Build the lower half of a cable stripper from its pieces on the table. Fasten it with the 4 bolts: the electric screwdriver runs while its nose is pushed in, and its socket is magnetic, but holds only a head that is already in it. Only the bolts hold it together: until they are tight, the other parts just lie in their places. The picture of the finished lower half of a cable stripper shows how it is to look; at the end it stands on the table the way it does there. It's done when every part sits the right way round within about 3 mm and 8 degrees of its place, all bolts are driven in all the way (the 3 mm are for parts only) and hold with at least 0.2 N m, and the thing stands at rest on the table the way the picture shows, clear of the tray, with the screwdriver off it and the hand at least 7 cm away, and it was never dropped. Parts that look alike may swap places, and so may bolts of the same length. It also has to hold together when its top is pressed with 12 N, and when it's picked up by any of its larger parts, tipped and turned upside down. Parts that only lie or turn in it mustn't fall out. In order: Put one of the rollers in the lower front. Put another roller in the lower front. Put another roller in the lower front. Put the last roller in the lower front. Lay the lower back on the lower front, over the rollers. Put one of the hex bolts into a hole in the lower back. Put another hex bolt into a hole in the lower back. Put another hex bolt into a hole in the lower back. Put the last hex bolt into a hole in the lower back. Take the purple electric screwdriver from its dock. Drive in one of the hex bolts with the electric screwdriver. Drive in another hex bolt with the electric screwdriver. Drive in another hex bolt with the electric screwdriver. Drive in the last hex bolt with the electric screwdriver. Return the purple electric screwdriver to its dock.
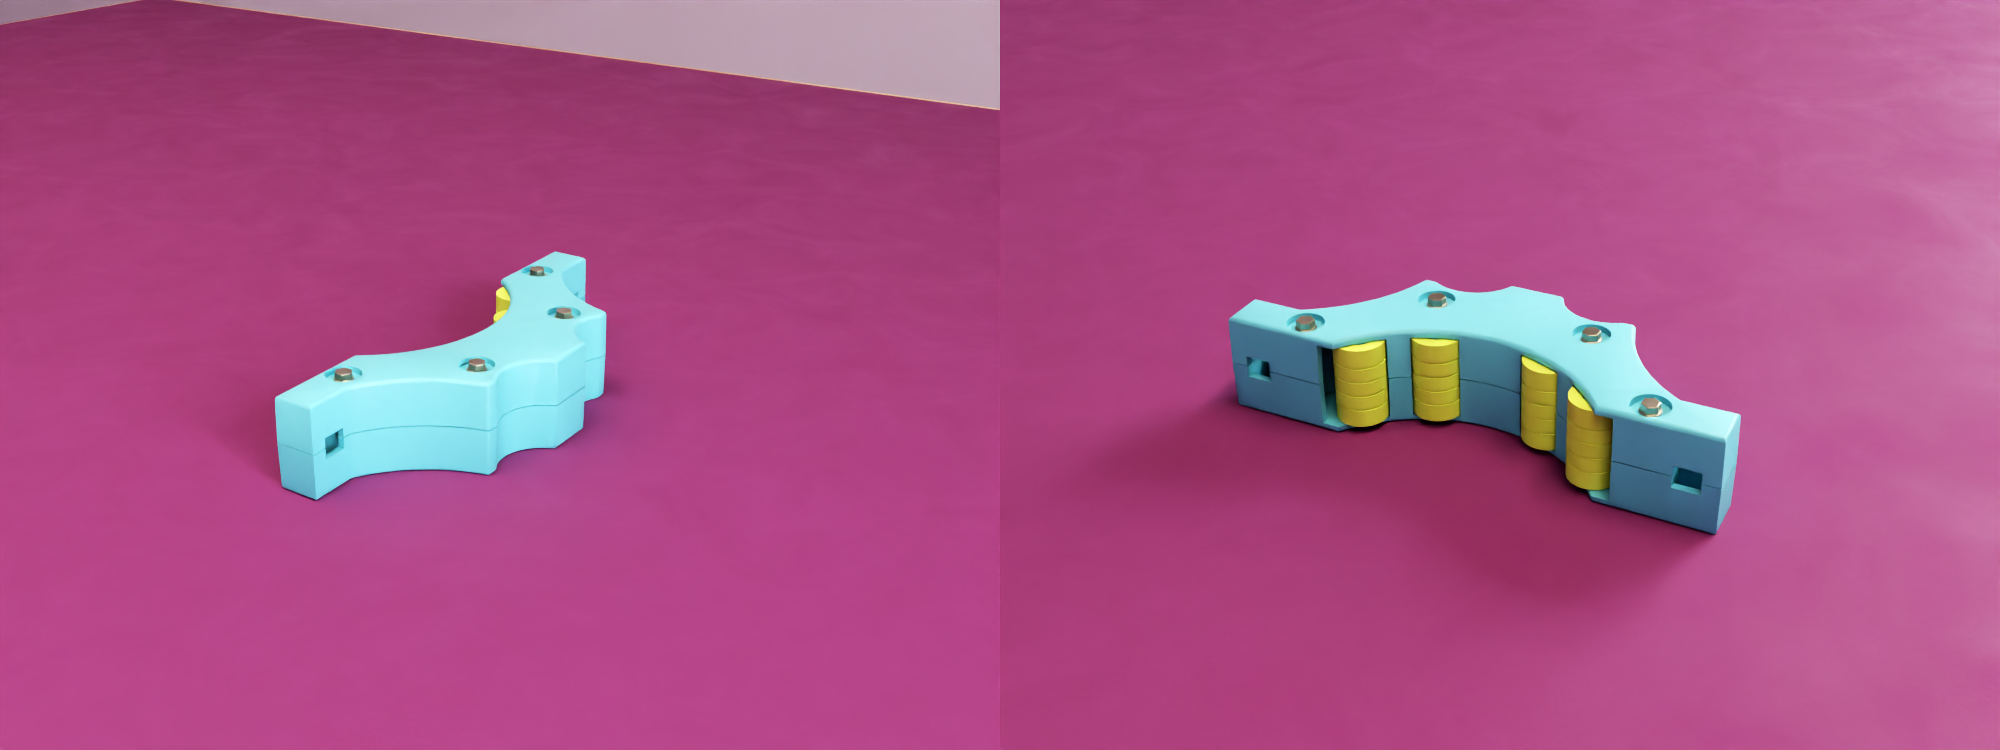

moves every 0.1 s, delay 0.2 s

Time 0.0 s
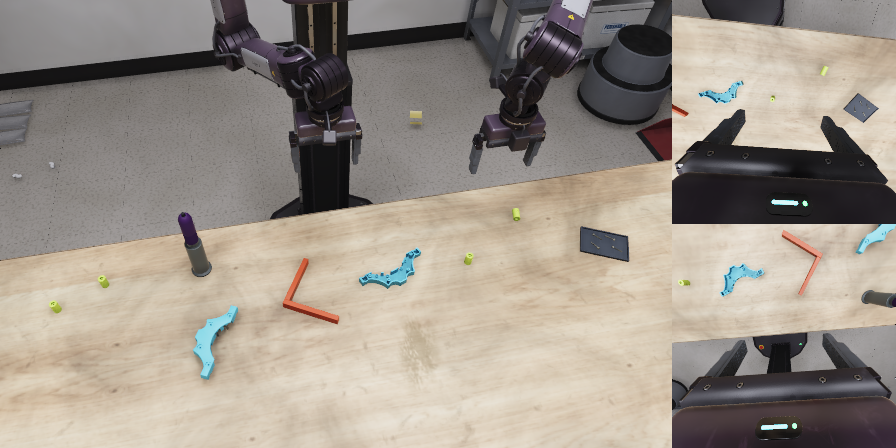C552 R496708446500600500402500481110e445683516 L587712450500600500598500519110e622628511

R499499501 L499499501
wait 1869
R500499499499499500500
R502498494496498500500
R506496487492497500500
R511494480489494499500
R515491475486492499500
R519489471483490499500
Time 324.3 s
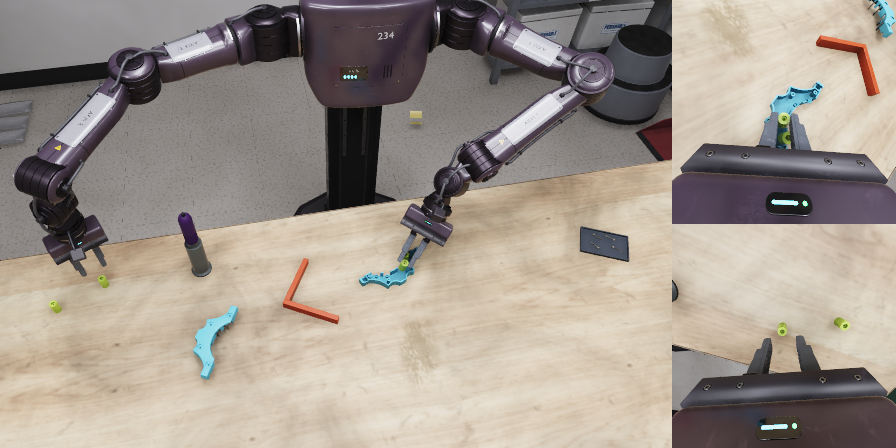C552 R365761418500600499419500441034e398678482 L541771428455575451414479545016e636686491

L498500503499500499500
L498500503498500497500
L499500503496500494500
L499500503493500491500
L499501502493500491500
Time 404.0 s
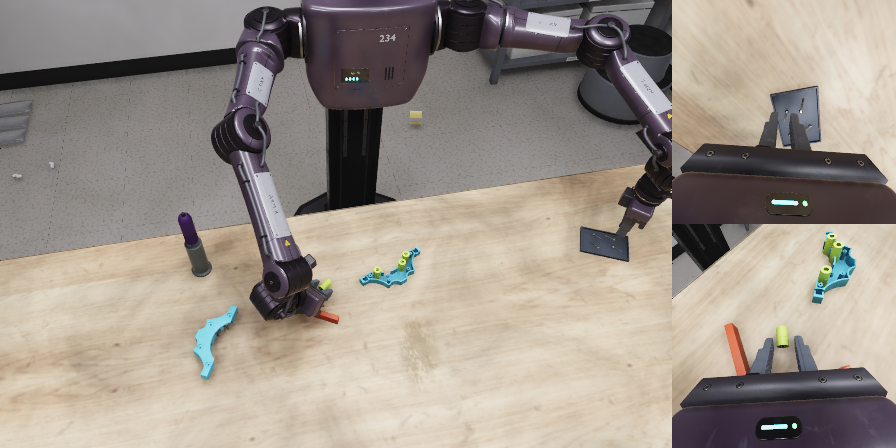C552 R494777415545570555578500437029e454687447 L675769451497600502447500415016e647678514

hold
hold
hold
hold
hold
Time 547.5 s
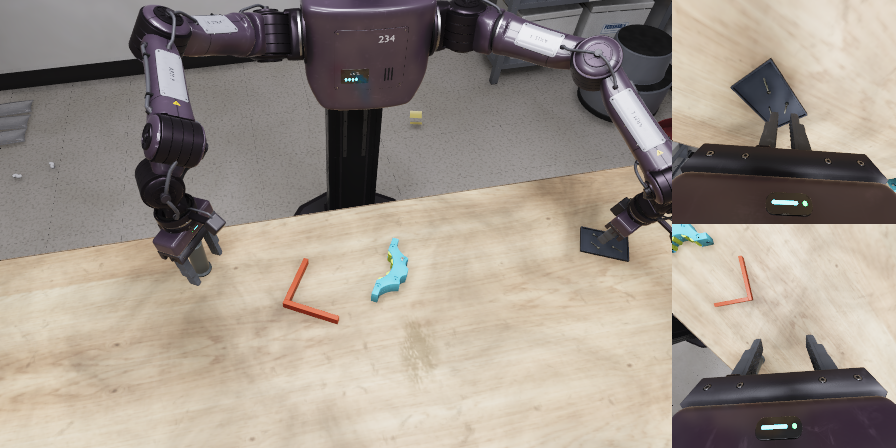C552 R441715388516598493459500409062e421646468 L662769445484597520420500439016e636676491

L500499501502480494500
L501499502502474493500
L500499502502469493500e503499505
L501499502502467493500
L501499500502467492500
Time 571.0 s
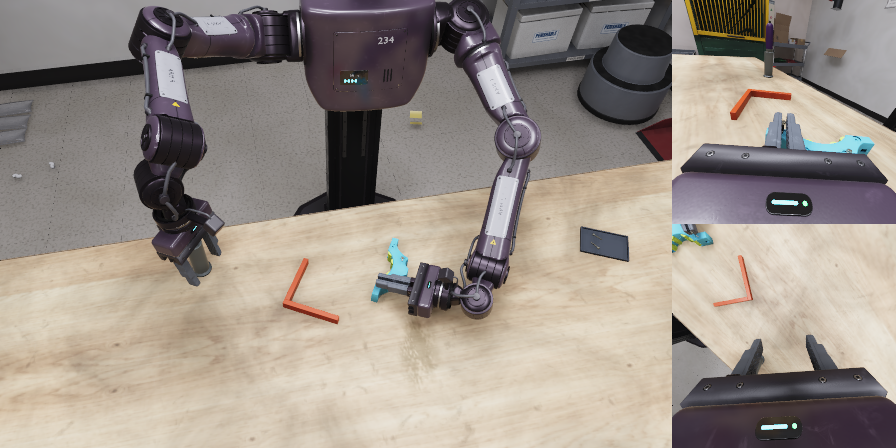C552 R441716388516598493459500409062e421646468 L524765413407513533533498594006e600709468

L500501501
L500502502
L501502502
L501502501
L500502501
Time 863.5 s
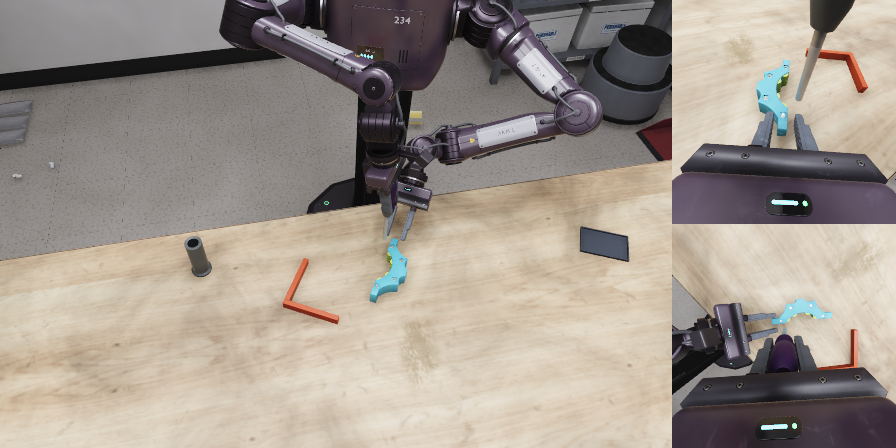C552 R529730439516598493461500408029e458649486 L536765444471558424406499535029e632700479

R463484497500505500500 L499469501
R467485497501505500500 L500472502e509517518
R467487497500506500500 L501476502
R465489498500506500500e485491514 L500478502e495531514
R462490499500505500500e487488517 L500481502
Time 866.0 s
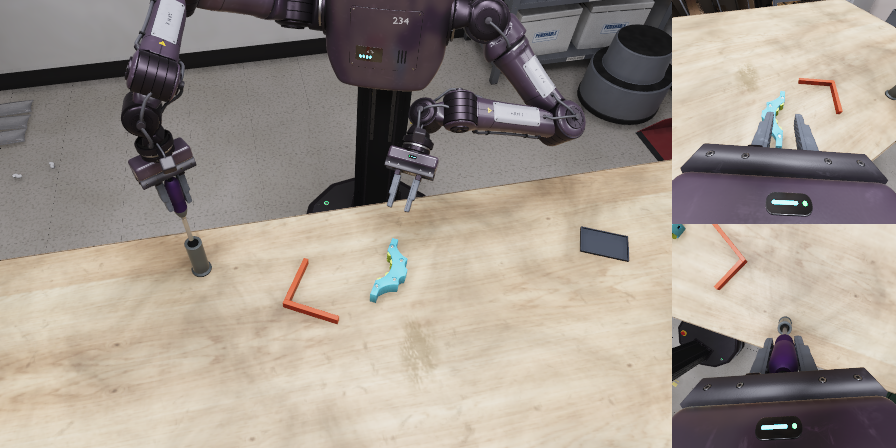C552 R421718428511598486419500441029e421647513 L535740443471558424406499535029e634724498

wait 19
R501499501
R501501501
R501504501
R501509502
R501514503
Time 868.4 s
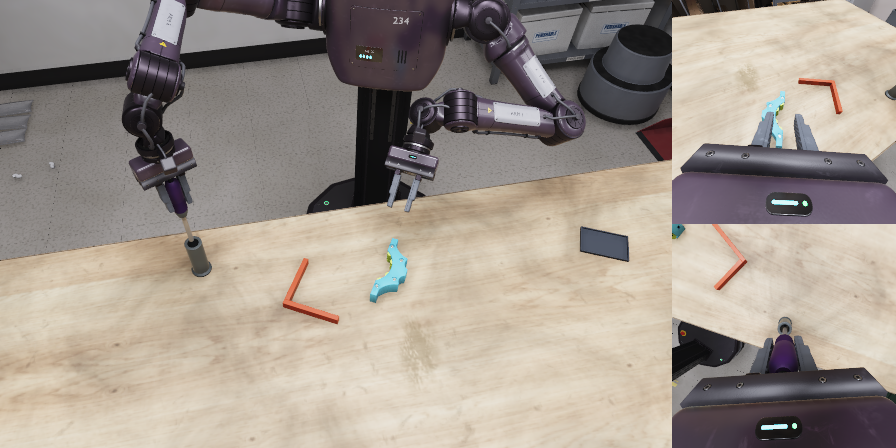C552 R421719428511598486419500441029e421647513 L535740443471558424406499535029e634724498

R502519503
R502523502499500499500e496509499
R501529501
R501531500
R501529500e497519493
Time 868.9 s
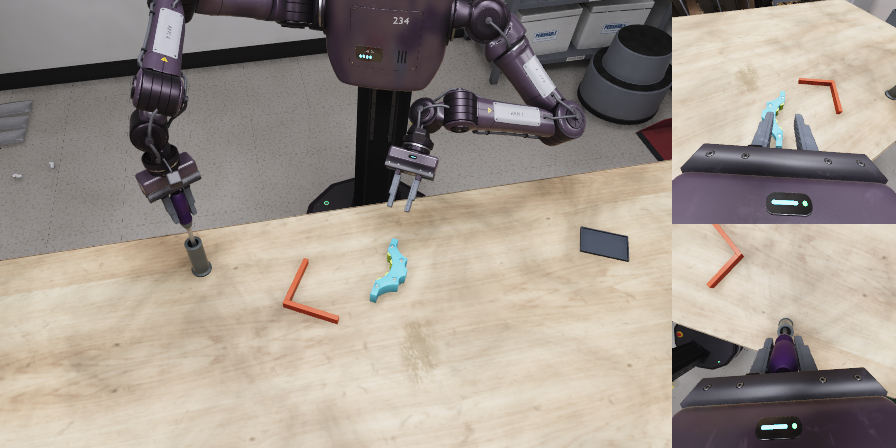C552 R421730429511598485419501441029e418651514 L535740443471558424406499535029e634724498

R501524500
R500518502
R501512503
R501507502
R501504501
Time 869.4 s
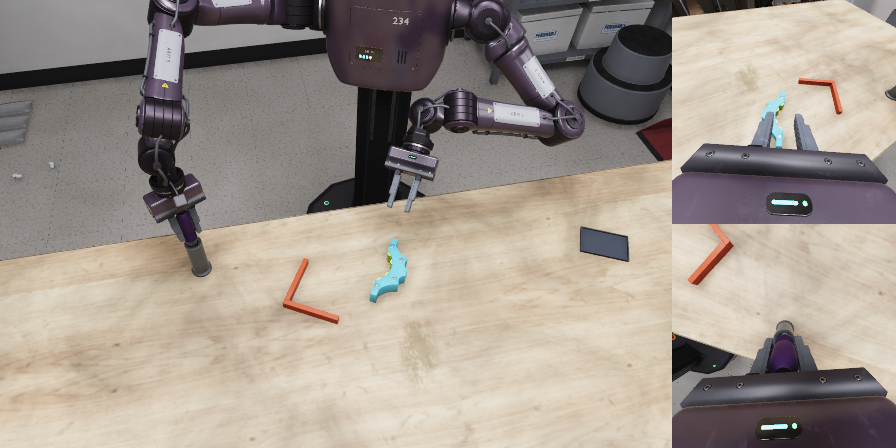C552 R421744428512598485419501441029e416659512 L535740443471558424406499535029e634724498

R501502501e500507496
R501501501500500501500 Le500497497
hold
hold
hold
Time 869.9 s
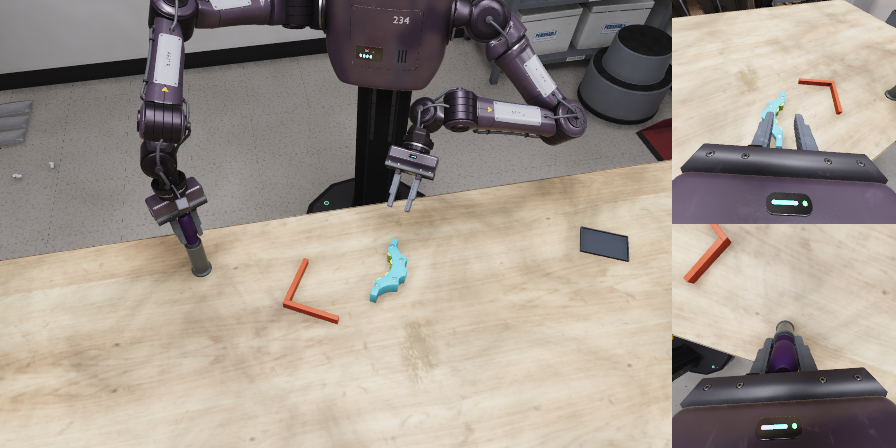C552 R421746429511598485419500441029e415662512 L535740444471558424407499536029e635723497

hold
hold
hold
hold
hold
R500502501500500500527
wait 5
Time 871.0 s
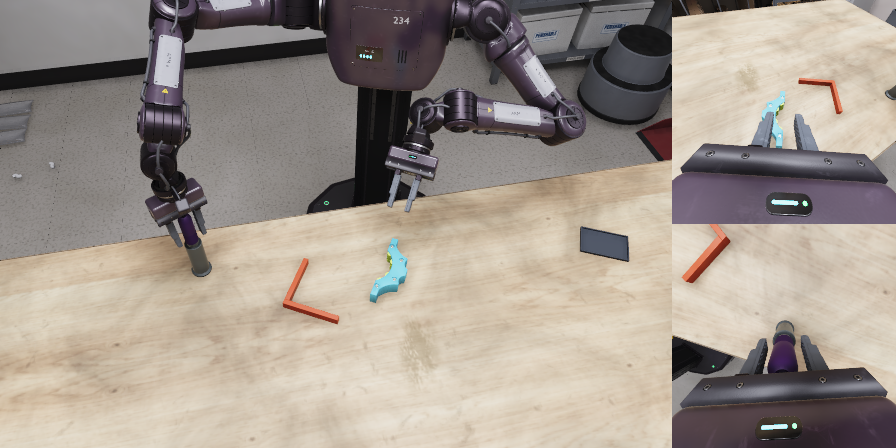C552 R421747428511598485419500441055e415662512 L535740443471558424406499535029e634723497

R501496502
R501492501
R500487501
R499480502
R500473502
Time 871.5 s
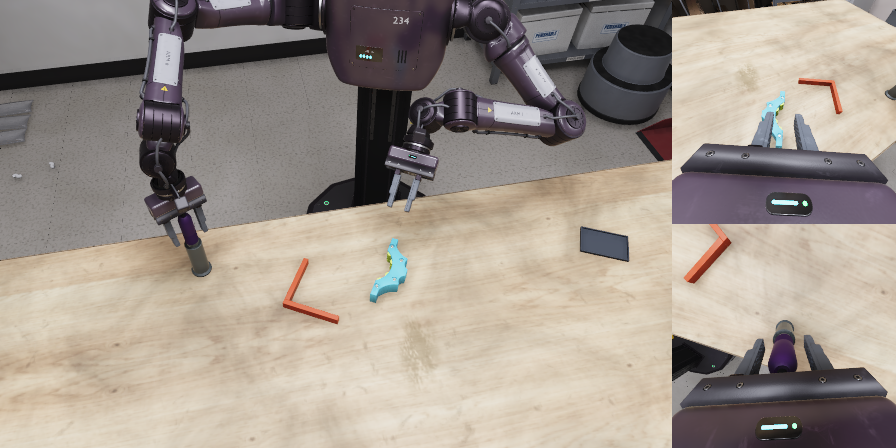C552 R421745429511598485419500441056e415662512 L535740443471558424406499535029e634723497

R501468502
R502467502
R502471502
R501477501
R501484501
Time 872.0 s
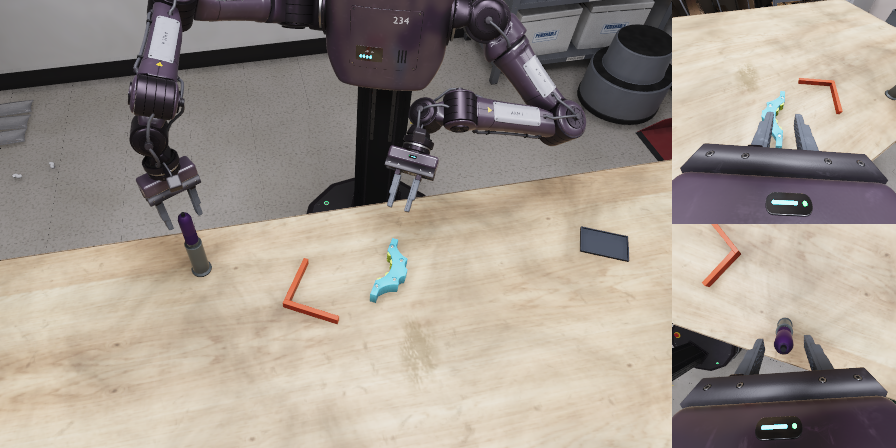C552 R421730429511598485419500441056e416656514 L536740443471558424406499535029e634723497

R501490501
hold
hold
hold
hold
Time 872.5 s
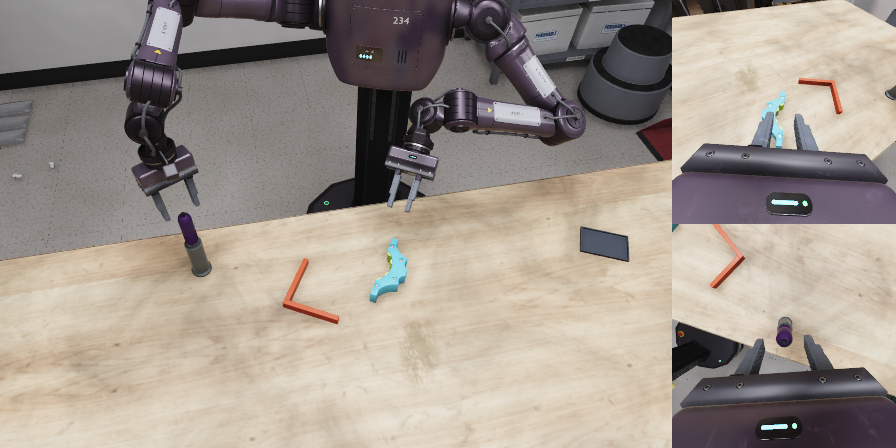C552 R421724429511598485419500441056e417653514 L536740443471558424406499535029e634723497

hold
hold
hold
hold
hold
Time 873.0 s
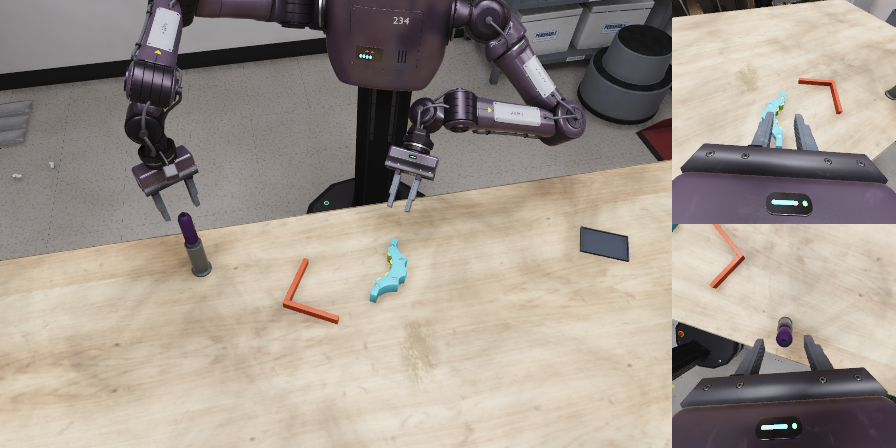C552 R421724429511598485419500441056e417653514 L535740443471558424406499535029e634723497

hold
hold
hold
hold
hold
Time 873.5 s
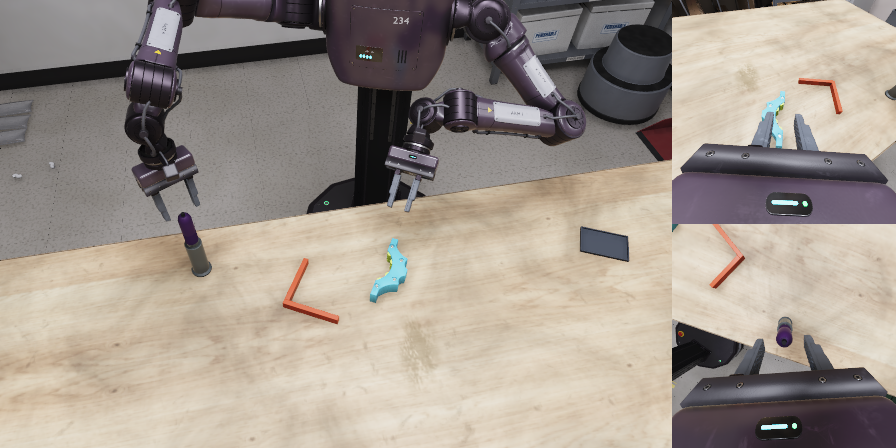C552 R421724429511598485419500441056e417653514 L535740443471558424406499535029e634723497

done
